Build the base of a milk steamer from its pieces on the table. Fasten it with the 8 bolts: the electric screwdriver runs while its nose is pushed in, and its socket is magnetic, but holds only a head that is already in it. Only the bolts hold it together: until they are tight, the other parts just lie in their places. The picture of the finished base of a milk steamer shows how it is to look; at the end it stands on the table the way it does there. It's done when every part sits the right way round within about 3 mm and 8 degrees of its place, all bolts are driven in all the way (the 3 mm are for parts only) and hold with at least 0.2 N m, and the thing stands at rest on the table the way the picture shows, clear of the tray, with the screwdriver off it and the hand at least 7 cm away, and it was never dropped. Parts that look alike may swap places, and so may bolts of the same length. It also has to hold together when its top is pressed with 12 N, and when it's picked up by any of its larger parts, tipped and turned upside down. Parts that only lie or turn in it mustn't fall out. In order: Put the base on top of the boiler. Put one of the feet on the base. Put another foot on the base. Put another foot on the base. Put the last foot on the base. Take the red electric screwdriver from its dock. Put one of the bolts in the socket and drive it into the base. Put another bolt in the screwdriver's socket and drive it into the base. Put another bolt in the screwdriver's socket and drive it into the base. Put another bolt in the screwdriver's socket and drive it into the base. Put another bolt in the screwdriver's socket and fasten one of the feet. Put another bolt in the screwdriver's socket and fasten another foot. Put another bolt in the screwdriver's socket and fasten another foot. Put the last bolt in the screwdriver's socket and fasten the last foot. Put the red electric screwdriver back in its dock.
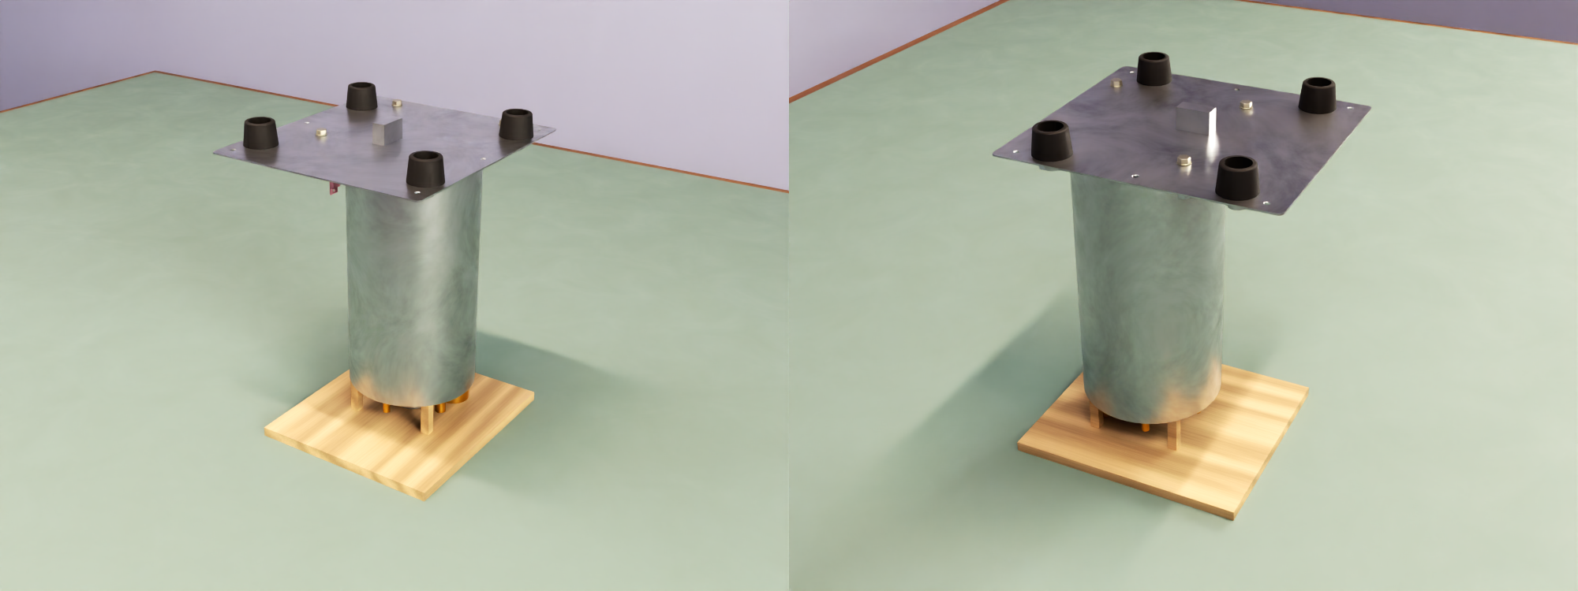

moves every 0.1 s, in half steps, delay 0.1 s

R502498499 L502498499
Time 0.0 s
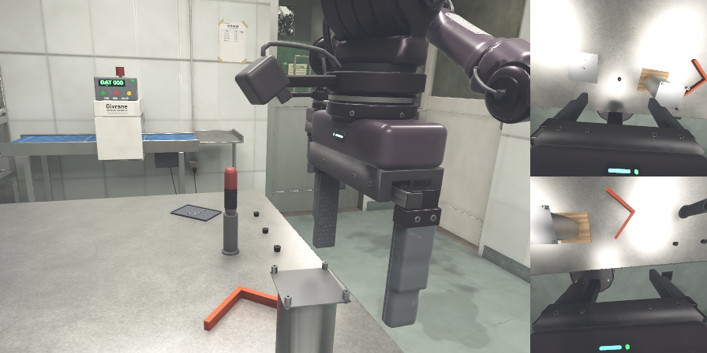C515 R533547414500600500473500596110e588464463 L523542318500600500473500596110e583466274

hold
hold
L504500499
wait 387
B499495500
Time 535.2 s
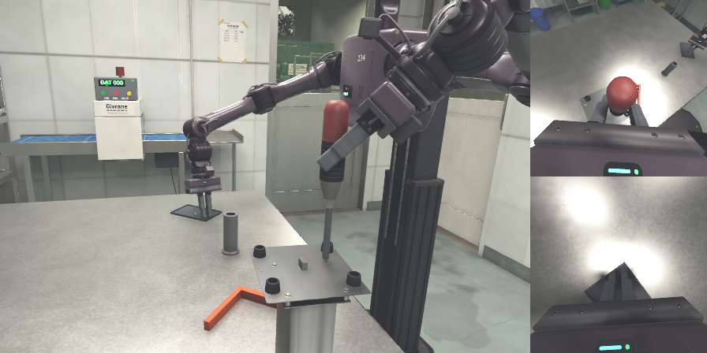C515 R458613533512597481416500446009e501519591 L525529373436573525536500593033e621497405

L501484502
L501486502
L501484504
L503484505
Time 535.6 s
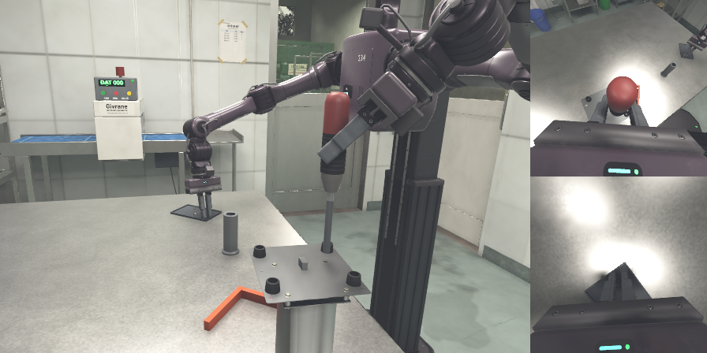C515 R458613533512597481416500446009e501519591 L525527372436573525536500593033e621495405

R503500503498500501491 L503486505
hold
R503500503500500500500
hold
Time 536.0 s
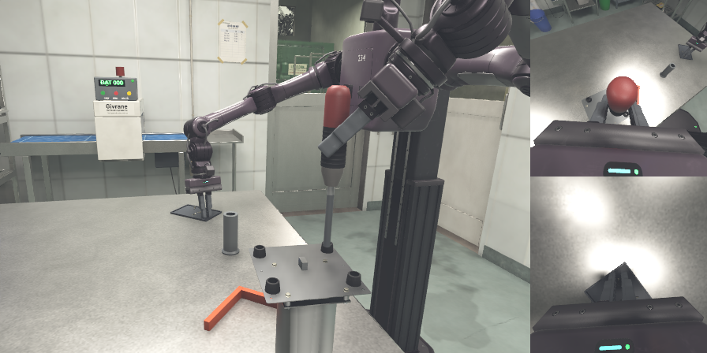C515 R458613533512597480416499446009e501519592 L525525373436573525536500593033e621494405

hold
L501496502
hold
R501502502
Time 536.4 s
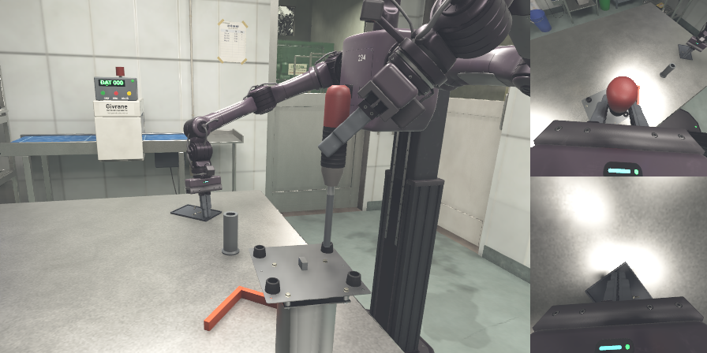C515 R458613533512597481416500446002e501519591 L525525373436573525536500593033e621493405

hold
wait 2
Re509520490
hold
hold
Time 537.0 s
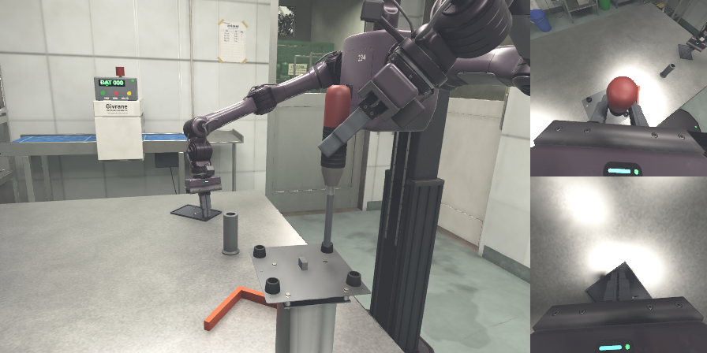C515 R458613533512597481416500446002e502521591 L525525373436573525536500593033e621493405

hold
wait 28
L501494504
R503494503 L498488516500502500500e502486500
R503486503 L496480532500504500500
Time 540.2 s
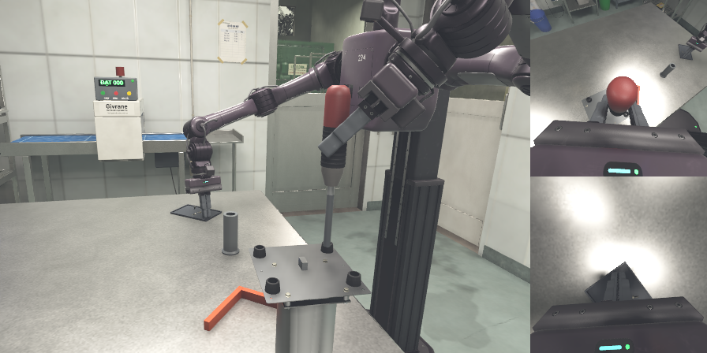C515 R458613533512597481416500446002e502521591 L525525373436573525536500593033e621493405

R502472499497496503500 L494474556500508500500
R507462496496488507500 L491468578500512502500
R515458487492476515500 L488476598500514502500
R522460479490466522500 L484486605500514500500
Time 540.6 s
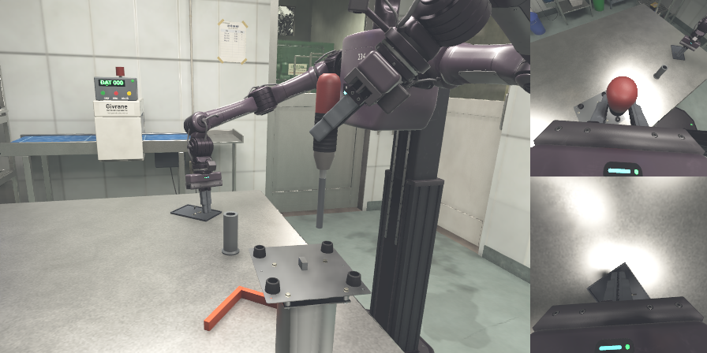C515 R458608532510597480418497443002e502520595 L523520383438573528541500591033e623493405

R528462472487458528500 L484492607500514500500
R529462468487452530500 L484496607502514500500e506498501
R529464468487452530500 L484500605502514500500
R529464466486452532500 L482500607500514500500
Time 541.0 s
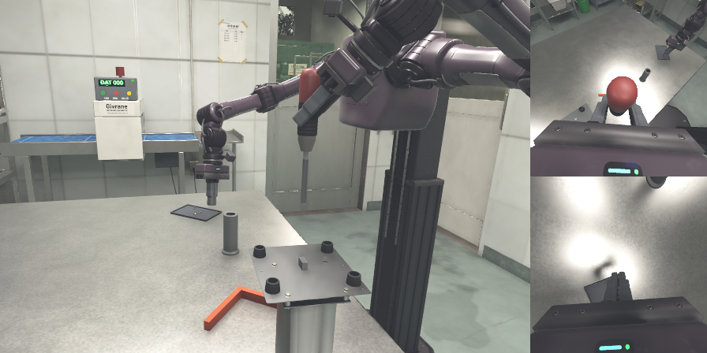C515 R463600526498596473442477422002e504519606 L519519406441573534550500587033e625495406

R531470464486454534500 L482494607500514502500
R534478461486454534500 L485494610500516502500
R539488458487456536500 L485494610502516500500
R542496455487456538500 L483494609502514500500
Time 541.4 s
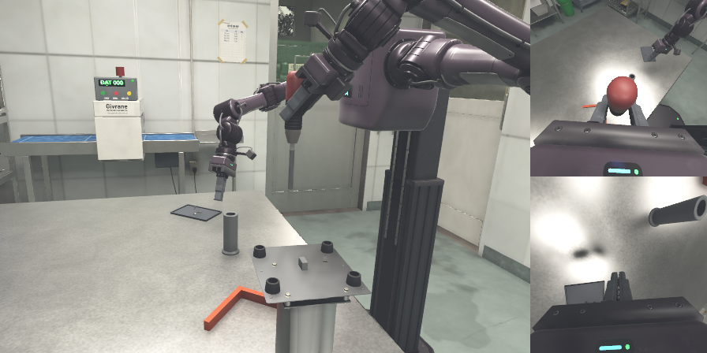C515 R470593518486591461481459411002e507518613 L515519429445573540559500581033e624494405

R545498451487458538500 L482496607500514502500
R548496448488460540500 L482502605500514502500
R550494448489462543500 L486518591500514500500
R553494445489464545500 L490536576500514500500
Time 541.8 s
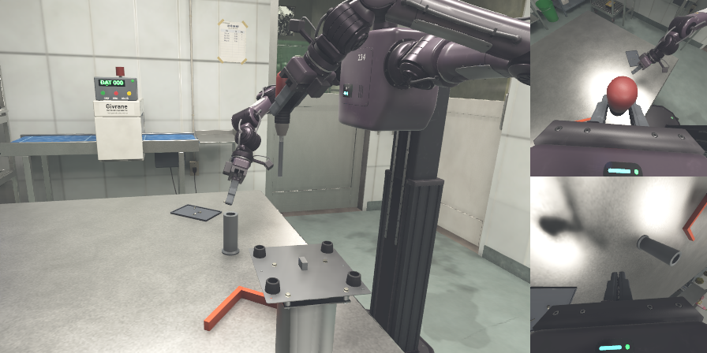C515 R479593507476581447523452415002e510521617 L511519453449573546568500574033e617488403

R558494442489466547500 L492562556502514500500
R562494439488468549500 L496582540502514500500
R566498434492472550500e498530465 L496594532500514502500e472484497
R566502434493476552500 L497598528500512502500
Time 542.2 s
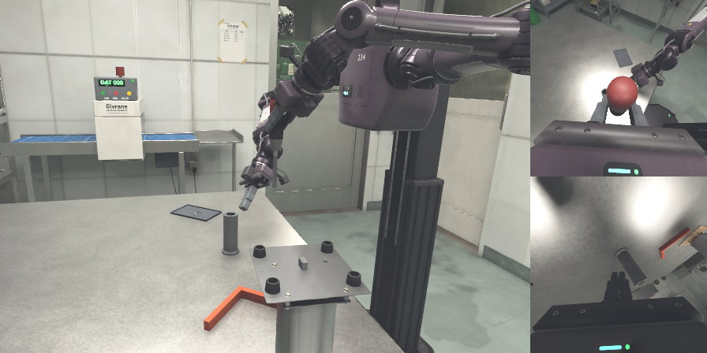C515 R492592494465566433559460430002e512526615 L509532466455573552575499566033e611484402

R563516437496482550500 L497588522500510502500e456468502
R558532442499488547500 L501574521500510500500
R548532448500494541500 L499544514
R538524456502498533500 L500522510500502500500e472482503
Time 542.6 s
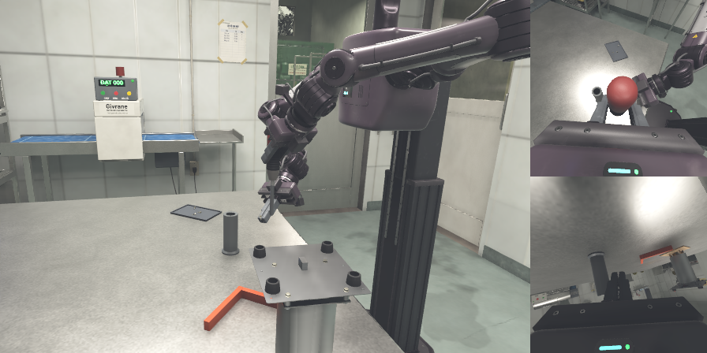C515 R504595481456552427578482440002e512535600 L508550471459573555580500559033e603479402

R521508466501498521500 L501506504
R507496479502498509500
R500492490501500502500
R499492498
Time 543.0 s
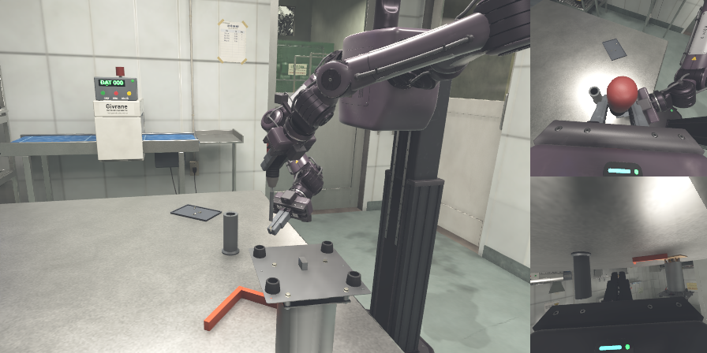C515 R510599471448543426581500442002e515540588 L508555473460573556582500558033e600477403

hold
hold
R500498502
hold
hold
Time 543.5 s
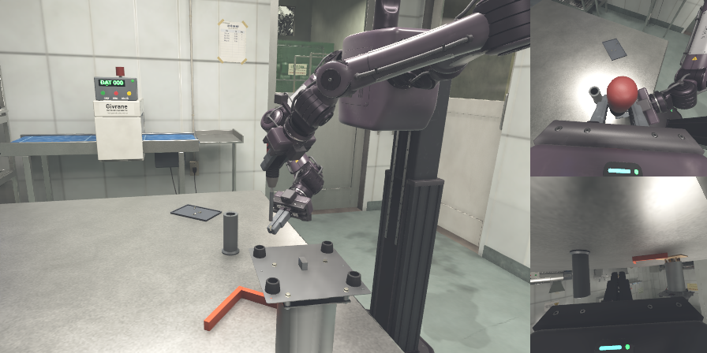C515 R510598471447543427581500442002e515540587 L508555473460573556581500558033e600477403

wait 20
R501496502
R501494504
R501490504500500502500
R503488505
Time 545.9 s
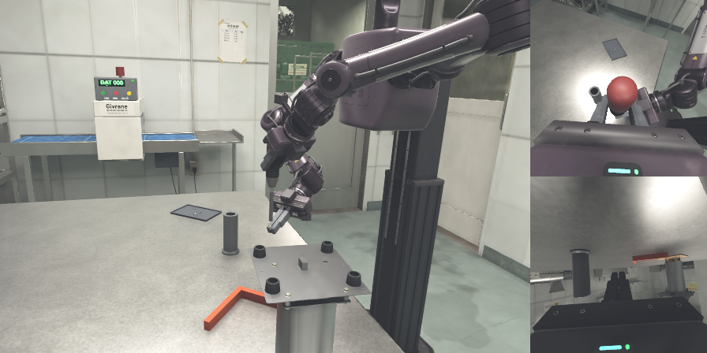C515 R510597471447543427581500442002e515540587 L508555473460573556581500558033e600477403

R503488505
R501490504
R501490504
hold
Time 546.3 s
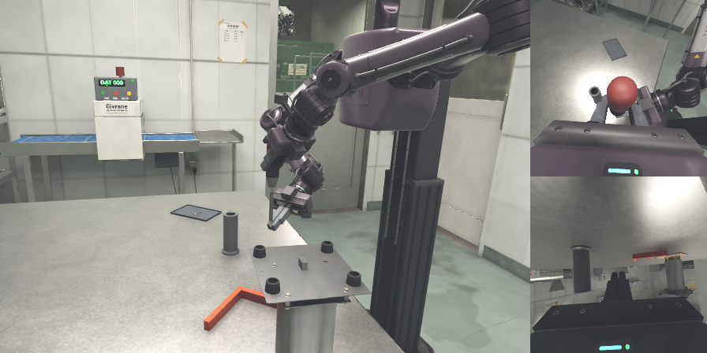C515 R510595471447542427581500442002e514539588 L508555473460573556581500558033e600477403

R501494502
hold
R502494500
L501498502
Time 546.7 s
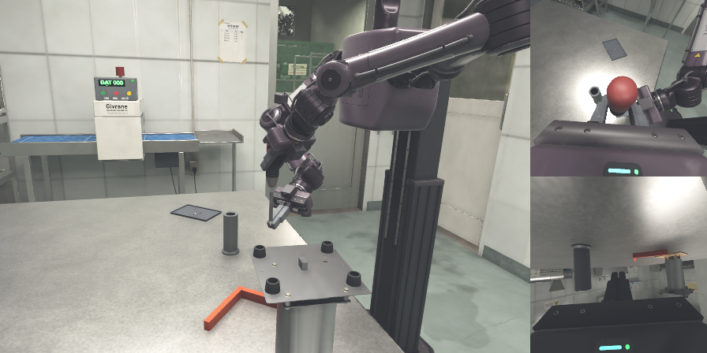C515 R510595472447543427581500442002e514539588 L508555473460573556581500558033e600477403

R501494502
hold
R501496502
hold
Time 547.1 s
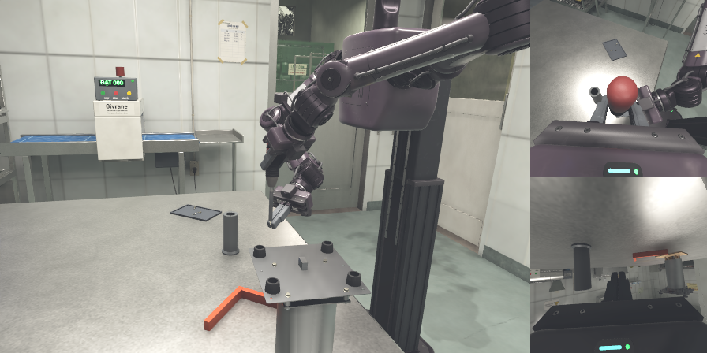C515 R510594472447543427581500442002e514539589 L508555473460572556582500558033e600477403

hold
Re516520512
hold
hold
hold
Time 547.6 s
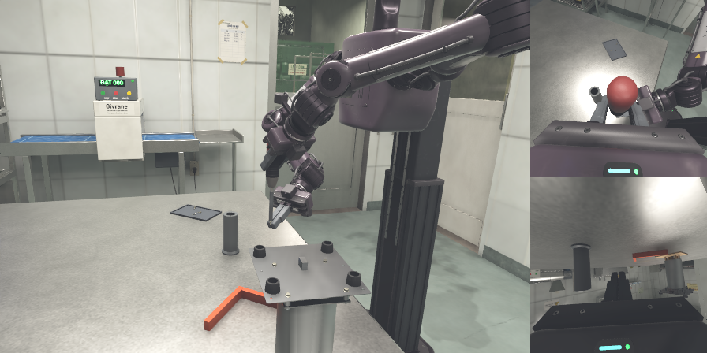C515 R510594471447543427581500442002e516541590 L508555473460572556582500558033e600477403

hold
hold
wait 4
R501496502500496502500
R500496500500492502500
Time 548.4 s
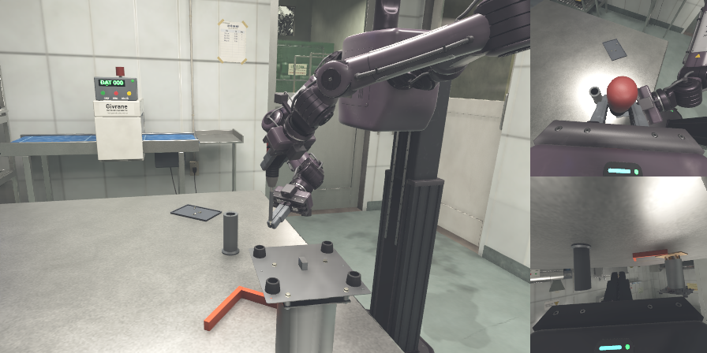C515 R510594471447543427581500442002e516541590 L508555473460572556581500558033e600477403

R500496500498488500500
R503496503498482500500
R503494505500478502500
R501494504500476500500
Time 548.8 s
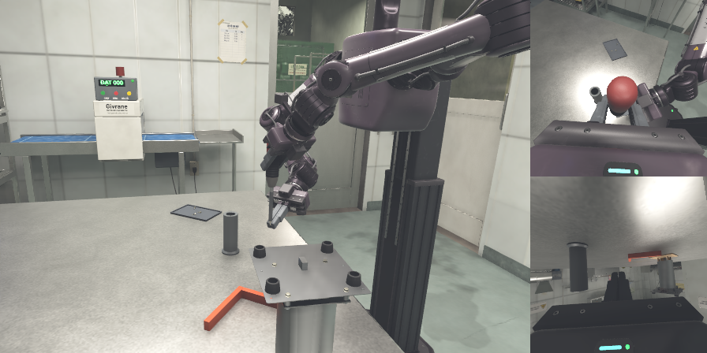C515 R509594471456543421587501451001e514539593 L508555473460572556581500558033e600477403

R501496502498474500500
R500496502498474500500
R500496502498474500500
R501496502500472500500
